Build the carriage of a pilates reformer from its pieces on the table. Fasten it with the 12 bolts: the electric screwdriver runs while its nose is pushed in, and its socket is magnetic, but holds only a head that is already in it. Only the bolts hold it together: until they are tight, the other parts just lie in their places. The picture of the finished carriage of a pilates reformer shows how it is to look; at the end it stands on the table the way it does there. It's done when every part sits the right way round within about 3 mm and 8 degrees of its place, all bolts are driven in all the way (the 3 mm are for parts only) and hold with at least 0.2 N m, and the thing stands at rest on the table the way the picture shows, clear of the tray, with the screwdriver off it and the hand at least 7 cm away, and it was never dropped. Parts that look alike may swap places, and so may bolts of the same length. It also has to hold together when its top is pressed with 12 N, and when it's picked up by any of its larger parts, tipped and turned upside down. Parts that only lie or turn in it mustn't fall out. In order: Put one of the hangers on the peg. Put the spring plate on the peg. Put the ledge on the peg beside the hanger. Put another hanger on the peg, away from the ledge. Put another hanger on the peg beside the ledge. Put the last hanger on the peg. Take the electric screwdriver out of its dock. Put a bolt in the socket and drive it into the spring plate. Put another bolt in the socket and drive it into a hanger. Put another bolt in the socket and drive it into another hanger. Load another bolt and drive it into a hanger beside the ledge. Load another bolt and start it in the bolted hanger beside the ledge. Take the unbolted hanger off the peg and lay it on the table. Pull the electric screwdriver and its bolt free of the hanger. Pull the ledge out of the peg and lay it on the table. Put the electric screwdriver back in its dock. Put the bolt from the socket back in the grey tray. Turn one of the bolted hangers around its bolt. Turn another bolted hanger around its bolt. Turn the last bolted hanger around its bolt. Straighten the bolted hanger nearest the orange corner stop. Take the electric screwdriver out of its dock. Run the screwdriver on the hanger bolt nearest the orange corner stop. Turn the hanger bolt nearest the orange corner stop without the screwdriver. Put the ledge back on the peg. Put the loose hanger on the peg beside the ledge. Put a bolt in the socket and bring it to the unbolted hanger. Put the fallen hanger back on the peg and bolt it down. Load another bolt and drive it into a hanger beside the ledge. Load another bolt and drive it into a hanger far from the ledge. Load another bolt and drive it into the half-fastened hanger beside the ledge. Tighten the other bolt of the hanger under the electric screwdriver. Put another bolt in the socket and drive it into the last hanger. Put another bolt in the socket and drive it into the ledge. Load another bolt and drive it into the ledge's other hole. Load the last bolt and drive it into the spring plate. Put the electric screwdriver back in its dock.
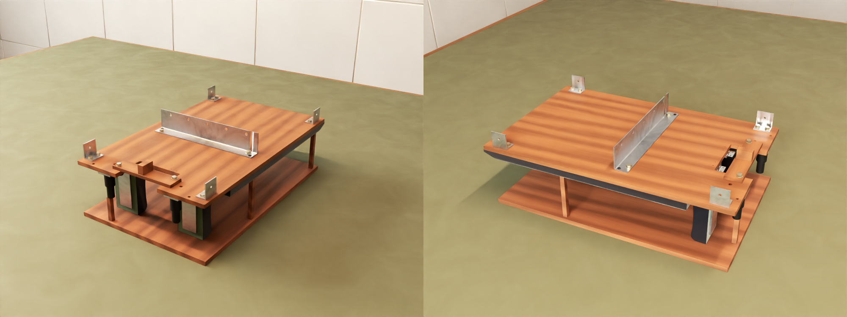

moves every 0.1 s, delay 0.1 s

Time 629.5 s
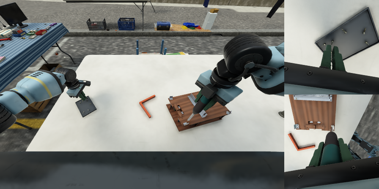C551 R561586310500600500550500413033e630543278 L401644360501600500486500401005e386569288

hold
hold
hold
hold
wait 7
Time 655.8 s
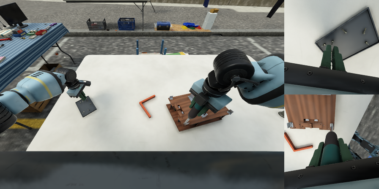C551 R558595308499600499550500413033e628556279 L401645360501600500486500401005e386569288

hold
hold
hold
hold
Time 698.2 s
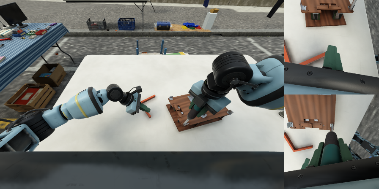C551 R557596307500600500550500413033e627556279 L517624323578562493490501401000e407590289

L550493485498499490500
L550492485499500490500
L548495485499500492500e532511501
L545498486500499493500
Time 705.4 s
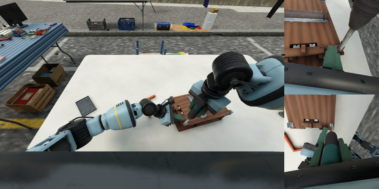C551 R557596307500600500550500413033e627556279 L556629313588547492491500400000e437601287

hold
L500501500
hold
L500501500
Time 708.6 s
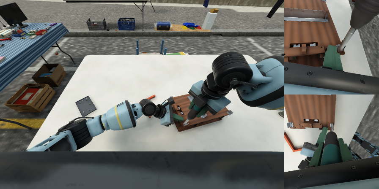C551 R557596307500600500550500413033e627556279 L556629313588547492491500400000e437602287

hold
hold
hold
hold
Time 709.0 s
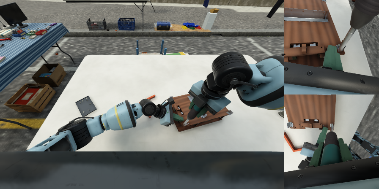C551 R557596307500600500550500413033e627556279 L556629313588547492491500400000e437602287

hold
hold
hold
hold
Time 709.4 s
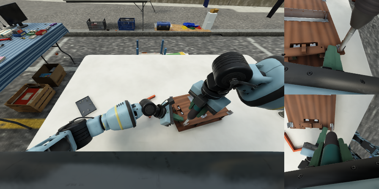C551 R557596307500600500550500413033e627556279 L556629313588547492491500400000e437602287

hold
hold
hold
hold
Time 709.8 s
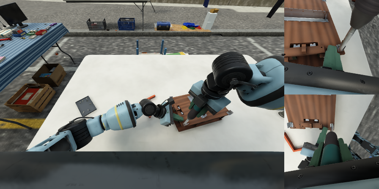C551 R557596307500600500550500413033e627556279 L556629313588547492491500400000e437602287

hold
hold
hold
hold
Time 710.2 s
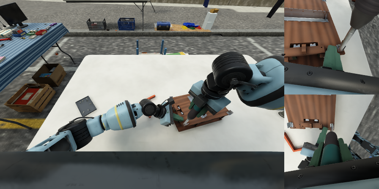C551 R557596307500600500550500413033e627556279 L556629313588547492491500400000e437602287

hold
hold
hold
hold
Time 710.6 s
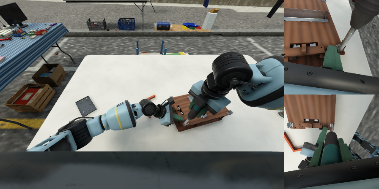C551 R557596307500600500550500413033e627557279 L556629313588547492491500400000e437602287

hold
hold
hold
hold
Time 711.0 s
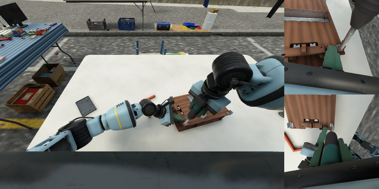C551 R557596307500600500550500413033e627557279 L556629313588547492491500400000e437602287

R500498500
R500497500
R500496500
R500494500
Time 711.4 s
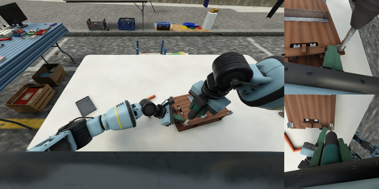C551 R557596307499600500550501413033e627556279 L556629313588547492491500400000e437602287

R500493500 L500500499
hold
R499494501
R499494501
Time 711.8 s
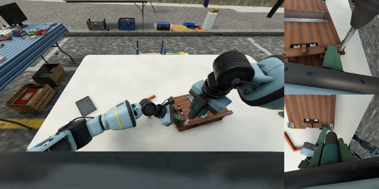C551 R557595307500600500550500413033e627556279 L556628313588546492491500400000e437602287

hold
R500494500
hold
hold
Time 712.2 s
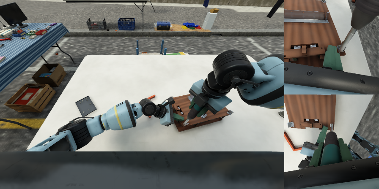C551 R557594307499600500550500413033e627556280 L556628313588546492491500400000e437602287

hold
hold
hold
hold
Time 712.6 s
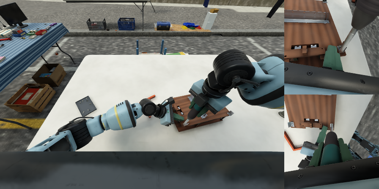C551 R557594307499600499550500413033e627556280 L556628313589546492491500400000e437602287

R501497501501500499500
R501496501
hold
hold
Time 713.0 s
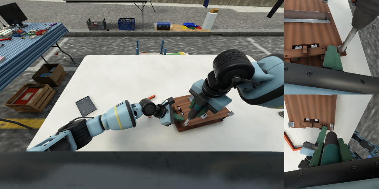C551 R557594307499600498550499413033e627556280 L556628313588546492491500400000e437602287

hold
hold
hold
hold
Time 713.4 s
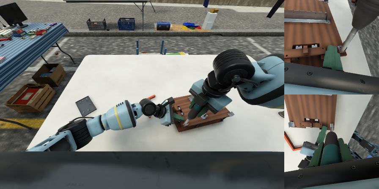C551 R557594307499600499550499413033e627556280 L556628313588546492491500400000e437602287

hold
hold
hold
hold
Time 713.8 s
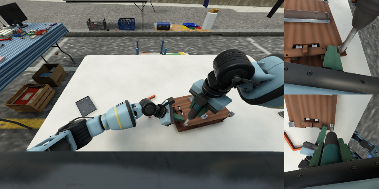C551 R557594307499600499550499413033e627556280 L556628313588546492491500400000e437602287

hold
hold
hold
hold
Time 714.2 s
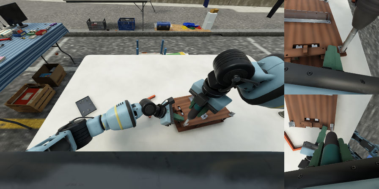C551 R557594307499600499550499413033e627556280 L556628313588546492491500400000e437602287

hold
hold
hold
hold
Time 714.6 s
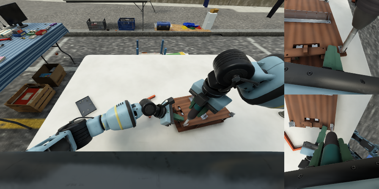C551 R557594307499600498550499413033e627556280 L556628313588546492491500400000e437602287

hold
hold
hold
hold
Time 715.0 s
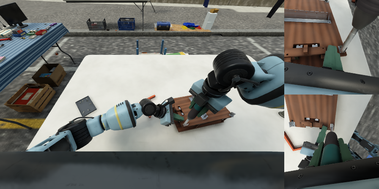C551 R557594307499600498550499413033e627556280 L556628313588546492491500400000e437602287

hold
hold
hold
hold
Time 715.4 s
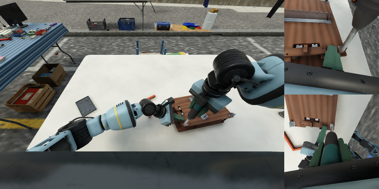C551 R557594307499600498550499413033e627556280 L556628313588546492491500400000e437602287

hold
hold
hold
hold
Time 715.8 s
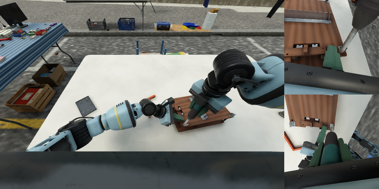C551 R557594307499600498550499413033e627556280 L556628313588546492491500400000e437602287

hold
hold
hold
hold
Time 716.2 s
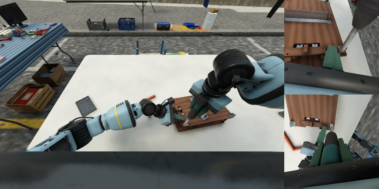C551 R557594307499600498550499413033e627556280 L556628313588546492491500400000e437602287

hold
hold
hold
hold
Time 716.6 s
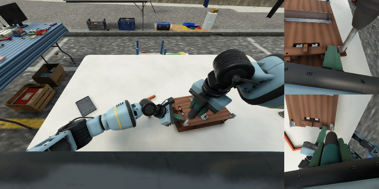C551 R557594307499600499550499413033e627556280 L556628313588546492491500400000e437602287

hold
hold
hold
hold
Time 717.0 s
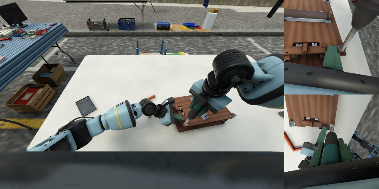C551 R557594307500600499550499413033e627556280 L556628313589546492491500400000e437602287

hold
hold
hold
hold
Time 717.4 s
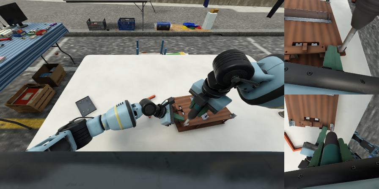C551 R557594307499600499550500413033e627556280 L556628313589546492491500400000e437602287

hold
hold
hold
hold
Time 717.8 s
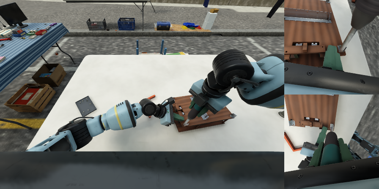C551 R557594307500600499550500413033e627556280 L556628313589546492491500400000e437602287

hold
hold
hold
hold
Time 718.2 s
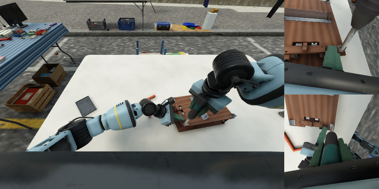C551 R557594307500600499550500413033e627556280 L556628313589546492491500400000e437602287

hold
hold
hold
L499506500
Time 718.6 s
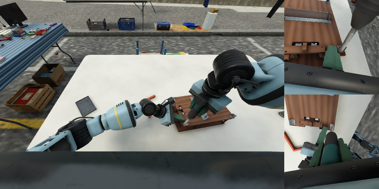C551 R557594307499600499550500413033e627556280 L556628313589546492491500400000e437602287

R500494501 L499508500
L499509499
R500492501 L499510499
R500491501 L499511499
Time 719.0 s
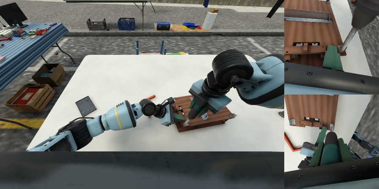C551 R557595307500600499550499413033e627556280 L557628314589545492491500400000e437602286

R501491501 L498512499
R500491501
R498491500
hold
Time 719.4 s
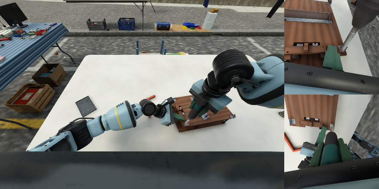C551 R557594307500600499550499413033e627556280 L557628314589544492491500400000e437602286

hold
R500492501
R500491501
hold
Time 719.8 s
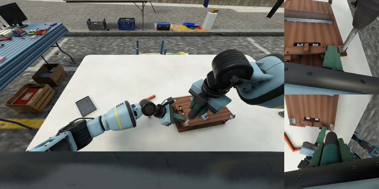C551 R557594307500600499550499413033e627556280 L557628314589544492491500400000e437602286

hold
hold
hold
hold
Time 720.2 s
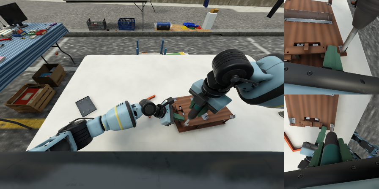C551 R557594307500600499550499413033e627556280 L557628314589544492491500400000e437602286

hold
hold
hold
hold
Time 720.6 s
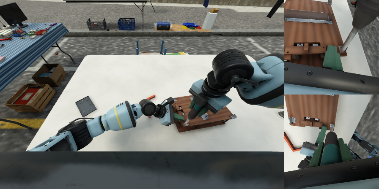C551 R557594307500600499550499413033e627556280 L557628314589544492491500400000e437602286

hold
hold
hold
hold
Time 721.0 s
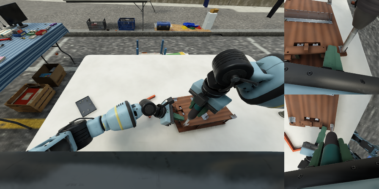C551 R557594307500600499550499413033e627556280 L557628314589544492491500400000e437602286

hold
hold
hold
hold
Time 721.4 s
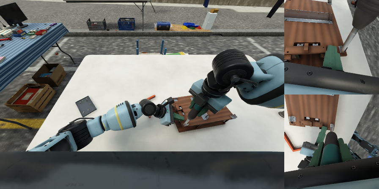C551 R557594307500600499550499413033e627556280 L557628314589544492491500400000e437602286

hold
hold
hold
hold
